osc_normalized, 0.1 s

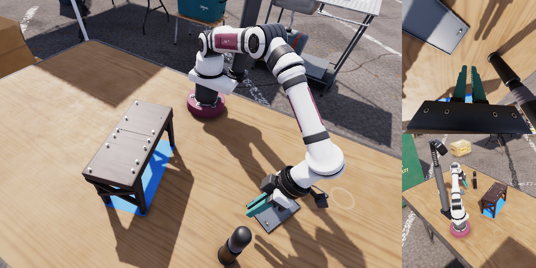R 387 345 83, 22 -28 -93, 97 11 19, 10. Camera 645 293 619, -59 -28 -76, -49 87 7

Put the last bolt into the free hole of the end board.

[-0.027, 0.080, -0.044, 0.100, -0.020, -0.188, 0.75]
